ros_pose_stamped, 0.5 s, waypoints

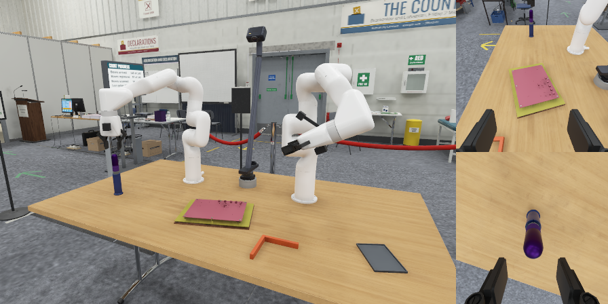R 409 -580 268, -1 -2 -100, -41 91 -1, 58. L 399 331 330, 0 -90 -43, -100 0 0, 80. Camera 1371 569 547, -87 -44 -23, -45 89 -1
right_pose: {position: {x: 0.4089, y: -0.5800, z: 0.2684}, orientation: {x: 0.211, y: -0.977, z: 0.007, w: 0.007}}
right_gripper: {position: 0.0580}
left_pose: {position: {x: 0.3989, y: 0.3310, z: 0.3304}, orientation: {x: 0.598, y: -0.598, z: 0.378, w: 0.376}}
left_gripper: {position: 0.0803}

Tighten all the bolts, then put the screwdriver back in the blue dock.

right_pose: {position: {x: 0.4094, y: -0.5793, z: 0.2854}, orientation: {x: 0.212, y: -0.977, z: 0.006, w: 0.008}}
right_gripper: {position: 0.0797}
left_pose: {position: {x: 0.3989, y: 0.3310, z: 0.3304}, orientation: {x: 0.600, y: -0.597, z: 0.377, w: 0.376}}
